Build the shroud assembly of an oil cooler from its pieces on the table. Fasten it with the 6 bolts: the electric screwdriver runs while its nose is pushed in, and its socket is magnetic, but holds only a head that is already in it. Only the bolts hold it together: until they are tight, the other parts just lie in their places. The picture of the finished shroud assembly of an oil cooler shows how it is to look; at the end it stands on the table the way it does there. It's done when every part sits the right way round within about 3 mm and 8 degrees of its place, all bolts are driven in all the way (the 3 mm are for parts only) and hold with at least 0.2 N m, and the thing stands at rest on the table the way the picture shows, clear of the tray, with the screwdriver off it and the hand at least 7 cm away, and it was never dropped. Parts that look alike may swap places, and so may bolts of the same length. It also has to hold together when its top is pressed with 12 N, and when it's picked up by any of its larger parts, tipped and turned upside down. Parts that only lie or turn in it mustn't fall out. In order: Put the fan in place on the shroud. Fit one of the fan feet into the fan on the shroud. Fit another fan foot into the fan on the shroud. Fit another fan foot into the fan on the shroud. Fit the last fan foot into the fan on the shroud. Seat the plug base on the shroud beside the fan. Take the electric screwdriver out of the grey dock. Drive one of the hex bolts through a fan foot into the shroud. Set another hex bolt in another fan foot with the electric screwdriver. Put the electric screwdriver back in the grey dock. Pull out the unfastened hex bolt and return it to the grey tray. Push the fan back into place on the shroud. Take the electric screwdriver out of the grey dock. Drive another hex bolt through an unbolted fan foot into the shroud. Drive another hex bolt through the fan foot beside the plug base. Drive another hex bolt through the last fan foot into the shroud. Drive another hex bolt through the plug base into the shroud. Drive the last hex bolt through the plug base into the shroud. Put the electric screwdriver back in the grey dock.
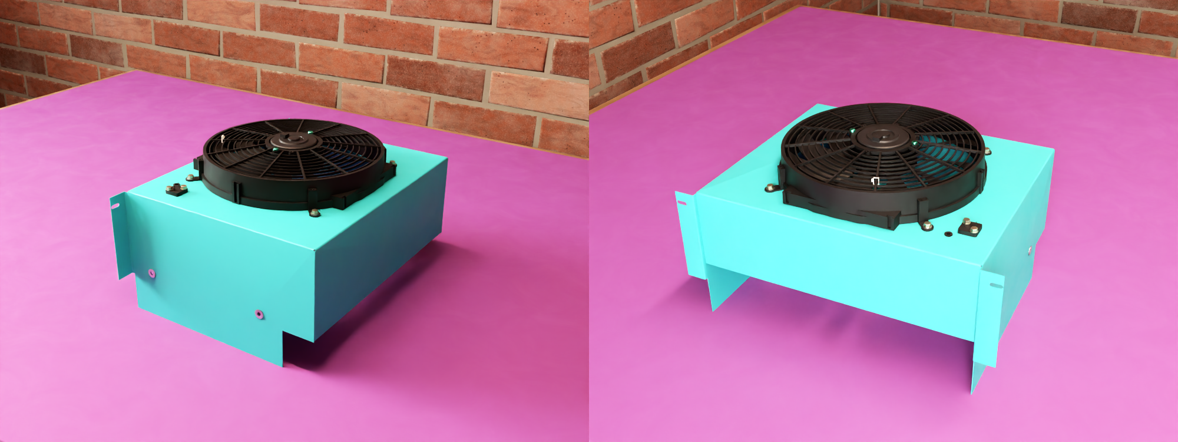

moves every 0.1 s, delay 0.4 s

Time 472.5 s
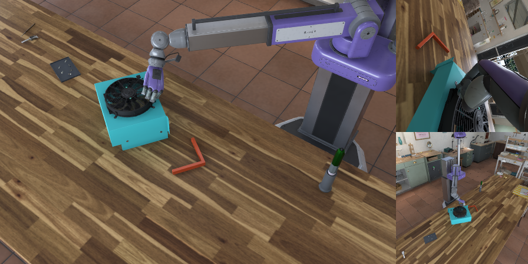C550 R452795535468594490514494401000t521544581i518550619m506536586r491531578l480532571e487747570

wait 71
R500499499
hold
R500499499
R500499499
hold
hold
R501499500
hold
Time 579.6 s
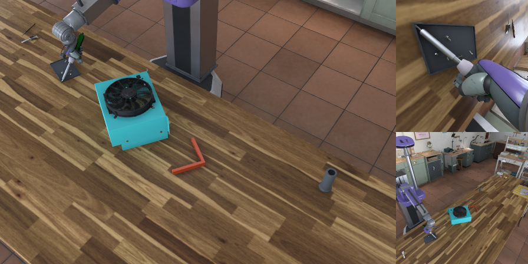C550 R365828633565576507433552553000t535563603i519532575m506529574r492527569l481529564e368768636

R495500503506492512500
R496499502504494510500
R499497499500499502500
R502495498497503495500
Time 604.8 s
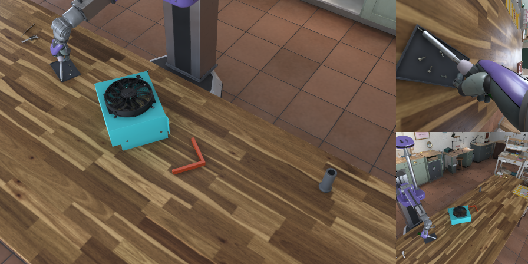C550 R343829641533585540407538497000t535563603i519532575m506529574r492526569l481529564e368768641

R506496499501507488500
R502498500501503494500
R499499501500498502500
R496501501499494510500
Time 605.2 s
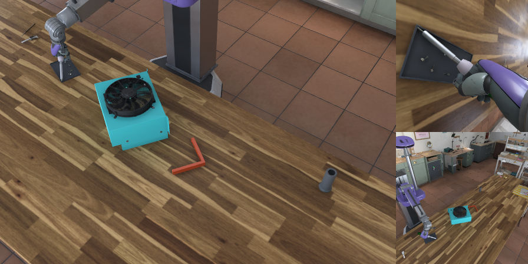C550 R346828640551577537415552508000t535563603i519532575m506529574r492526569l481529564e360767639

R495502501499491513500
R495501501499492512500
R497499500499495508500
R501496499500501499500
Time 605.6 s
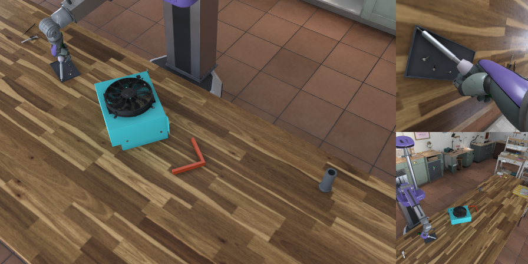C550 R347827640555575536418556509000t535563603i519532575m506529574r492526569l481529564e360767639

R505494498501505491500
R506494497502507488500
R505494498501507489500
R501496499500502497500
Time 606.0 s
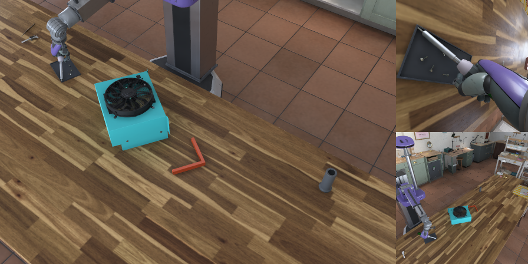C550 R344828640542582539411545502000t535563603i519532575m506529574r492526569l481529564e364767640

R497498500500496506500
hold
R499498500499498503500
hold
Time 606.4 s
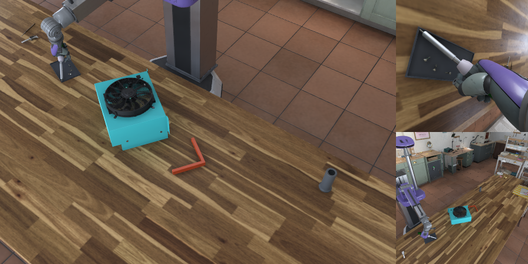C550 R347826639557574536419557510000t535563603i519532575m506529574r492526569l481529564e359766638

hold
hold
hold
hold
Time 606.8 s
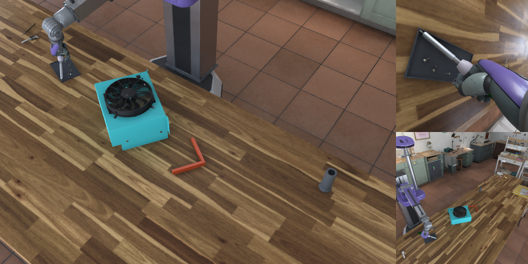C550 R346826639551578538415552507000t535563603i519532575m506529574r492526569l481529564e361766638

hold
Ri500499498
hold
hold
Ri501499497
hold
hold
hold
hold
hold
Ri500499496
hold
Ri500498496
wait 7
R500498501
R500497502i501498495
R500496502
R500495502
R500494502i500500498
R500491502i500500499
R500491502
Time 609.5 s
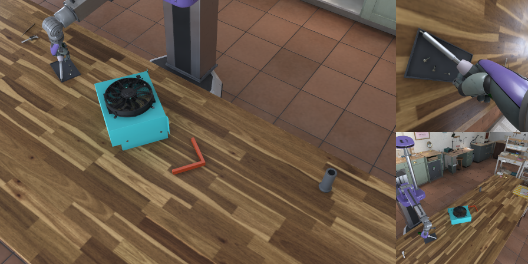C550 R346826639550578538415552507000t536563603i519531574m506529574r492526569l481529564e361765639

R500494502t499502499i500500499
hold
Ri500499499
hold
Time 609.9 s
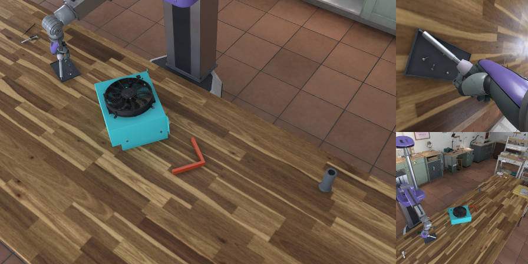C550 R346823640550578538415552507000t535563603i519532574m506529574r492526569l481529564e362763639

hold
hold
hold
hold
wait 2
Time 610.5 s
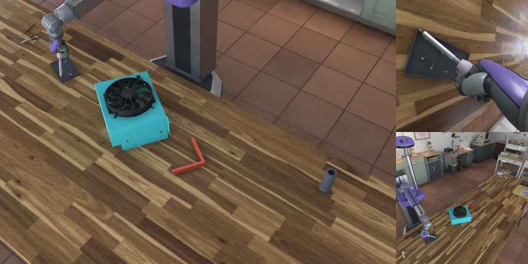C550 R346823640550578538415552507000t535564603i519532575m506529574r492526569l481529564e362763639

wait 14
Rl501501492
hold
hold
hold
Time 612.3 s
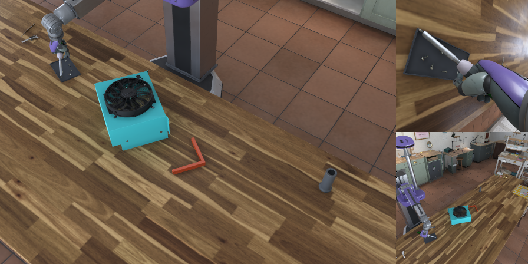C550 R346823640550578538415552507000t535564603i519532575m506529574r492526569l481529564e362763639

Rl502501492
hold
Rl502500492
hold
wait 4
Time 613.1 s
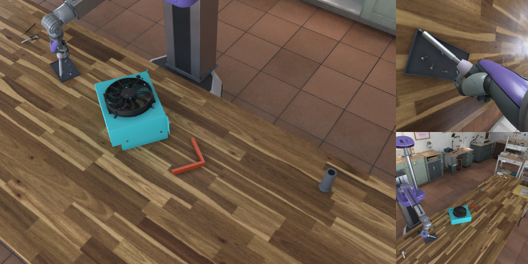C550 R346823640550578538415552507000t535564603i519532575m506529574r492526569l481528564e362763639

hold
hold
Rl502501493
hold
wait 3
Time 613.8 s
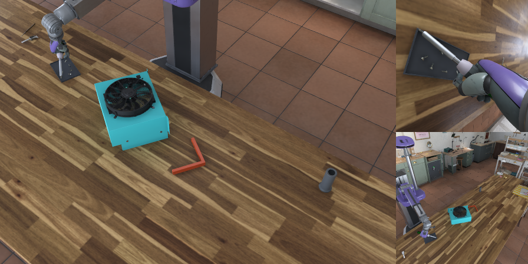C550 R346823640550578538415552507000t535564603i519532575m506529574r492526569l481528564e362763639

hold
hold
hold
hold
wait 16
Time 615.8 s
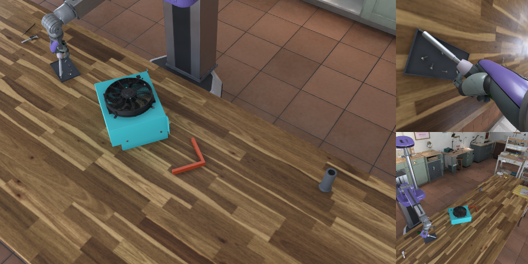C550 R346823640550578538415552507000t535564603i519532575m506529574r492526569l481529564e362763639

hold
hold
hold
hold
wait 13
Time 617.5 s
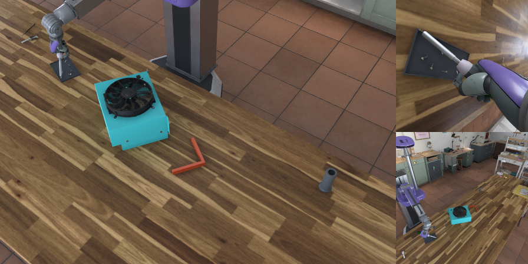C550 R346823640550578538415552507000t535564603i519532575m506529574r492526569l481529564e362763639

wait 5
R500498500500500501500
R501494499499497503500
R503489496497493506500
R506484493496489510500
R509481489495486512500
R510480486495485513500
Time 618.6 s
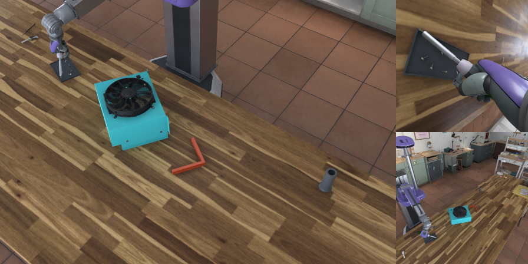C550 R346822640550578538414551506000t535564603i519532575m506529574r492526569l481529564e363762639

R511481484495485513500
R512481482495485512500
R512480480494485512500
R513480479494485512500
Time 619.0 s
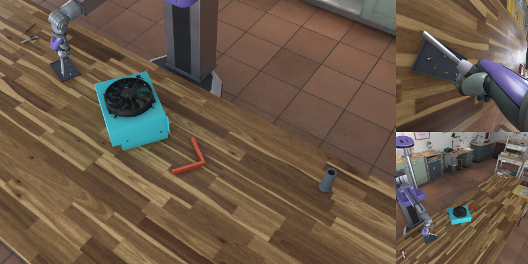C550 R348816636531586540409539489000t535564603i519532575m506529574r492526569l481529564e375756640

R514481478494485512500
R515482477494485512500
R515482476494485511500
R515482475494484511500
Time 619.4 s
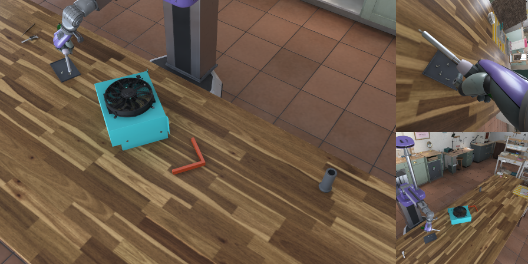C550 R352809628507592539408521466000t535564603i519532575m506529574r492526569l481529564e389752640

R516483473494484511500
R516483473494485511500
R516483473494485511500
R516482472494484512500
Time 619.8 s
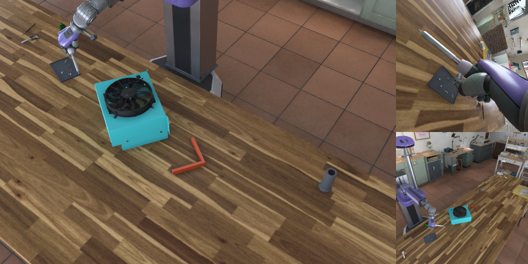C550 R357801617483594531416503446000t535564603i519532575m506529574r492526569l481529564e401749640

R517482471494484511500
R517483471494484511500
R517483470494484511500
R517483470494484511500
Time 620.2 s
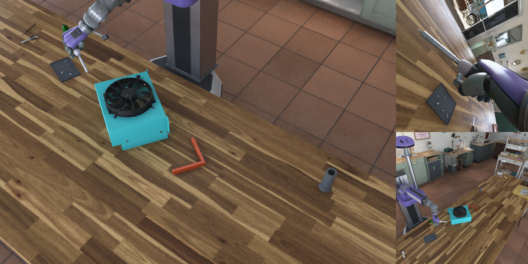C550 R363794604462591518431485429000t535564603i519532575m506529574r492526569l481529564e411749640

R517483470495484510500
R517483470495484510500
R517483470494483511500
R518485470494483510500
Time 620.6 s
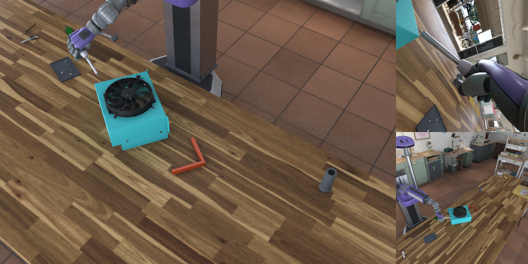C550 R369787591445584500453470417000t535564603i519532575m506529574r492526569l481529564e418749638

R519486469495483509500
R518485469496483509500
R518485469496482509500
R518485468495482509500
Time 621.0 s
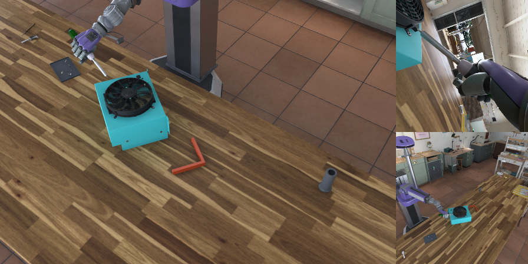C550 R377780577435573481480459411000t535564603i519532575m506529574r492526569l481529564e422750635

R517485468495482508500
R517485468495482508500
R517486469495483509500
R517487469495483509500
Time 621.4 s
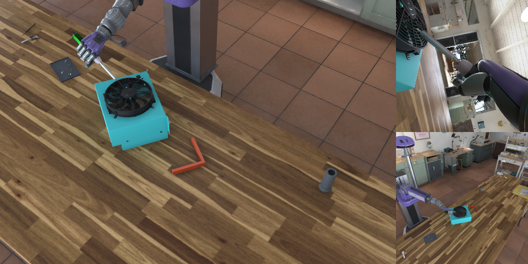C550 R385774562432562461508453412000t535564603i519532575m506529574r492526569l481529564e422750630

R517487468494483509500
R517489469494483509500
R517490469494483510500
R517490469494483510500
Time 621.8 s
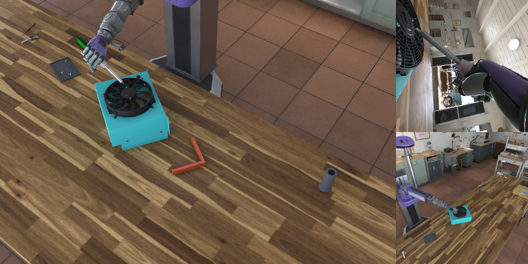C550 R393767547437550441536451420000t535564603i519532575m506529574r492526569l481529564e420750622

R515490470495484510500
R515490471496484511500
R514491472497484511500
R513492474498484511500
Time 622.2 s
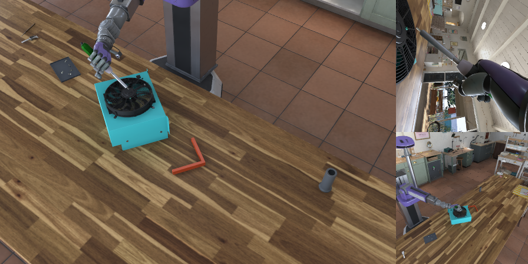C550 R401763533447536423560453436000t535564603i519532575m506529574r492526569l481529564e416752612

R512493476498484512500
R511495477499484512500
R510497479500484512500
R508499481500485513500
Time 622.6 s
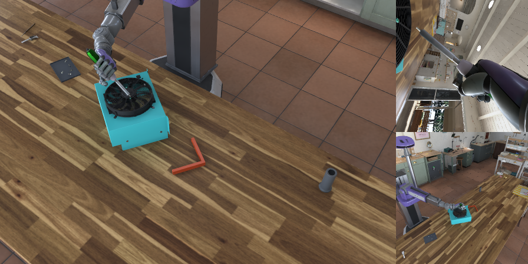C550 R408759520461524411580462454000t535564603i519532575m506529574r492526569l481529564e412751600

R506500484500485513500
R505501487500485513500
R504502490500486514500
R503504492500486514500
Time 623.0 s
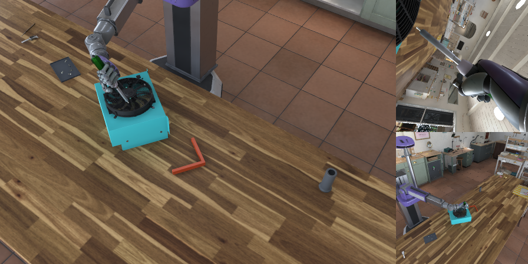C550 R414758510478517404594478474000t535564603i519532575m506529574r492526569l481529564e406750588

R502505495500487513500
R501505497500489512500
R500505498500491510500
R499504498
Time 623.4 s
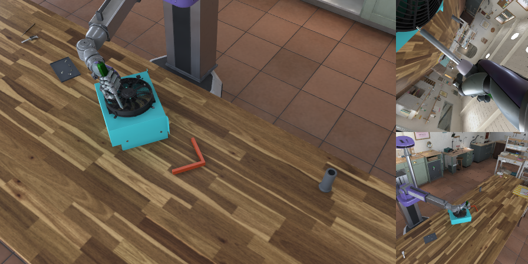C550 R418759504495513401600498495000t535564603i519532575m506529574r492526569l481529564e400748578

R499501499499498502500
hold
hold
hold
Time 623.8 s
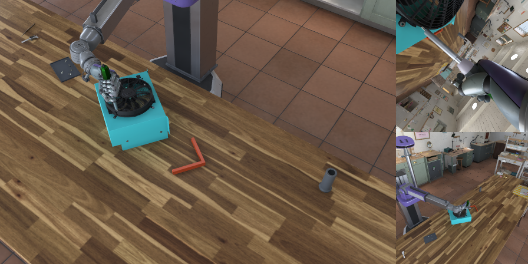C550 R419762503507514401599513509000t535564603i519532575m506529574r492526569l481529564e397746573

hold
hold
hold
hold
